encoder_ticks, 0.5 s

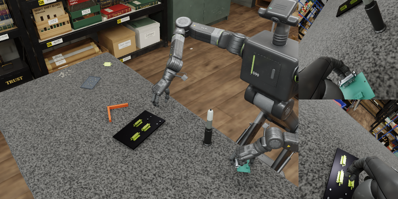R joints 113 72 -122 117 58 -51 58, 470 -328 173, 0 0 -100, 100 0 0, 44, tips 15 17 124, 24 76 125, 6 76 125, -10 40 66, -22 39 59. L joints 30 53 -44 121 56 -62 3, 389 169 70, -1 2 -100, -66 75 2, 52, tips 15 -13 124, 24 -80 125, 6 -80 125, -10 -42 56, -22 -42 51. Torso joints 293. Base. Camera 1217 649 1155, -44 -65 -61, -80 60 -5
3328,2862,655,3374,2706,1466,2712,44,15,17,124,24,76,125,6,76,125,-10,40,66,-22,39,59,2386,2654,1553,3427,2681,1342,2079,52,15,-13,124,24,-80,125,6,-80,125,-10,-42,56,-22,-42,51,293,0,0,2048

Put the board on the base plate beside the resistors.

3328,2862,655,3374,2705,1467,2712,45,16,16,124,24,76,125,6,76,125,-10,40,66,-22,40,58,2543,2669,1621,3499,2829,1172,2143,37,15,-22,123,23,-76,125,6,-75,125,-10,-43,56,-22,-42,51,293,0,0,2048
